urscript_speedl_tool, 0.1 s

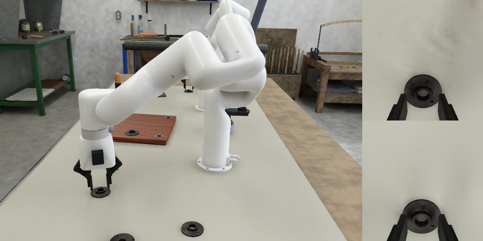R 63 526 2109, 0 100 0, 100 0 -2, 42. L -237 521 880, 1 100 0, 96 -1 28, 42. Camera 565, 1 34 94, 100 -2 0

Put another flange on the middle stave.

speedl(in_tool([0.000, 0.000, 0.000, 0.00, 0.00, 0.00]), a=5) # right
rq_move(134) # right
speedl(in_tool([-0.001, 0.004, 0.007, 0.00, 0.00, 0.00]), a=5) # left
rq_move(133) # left
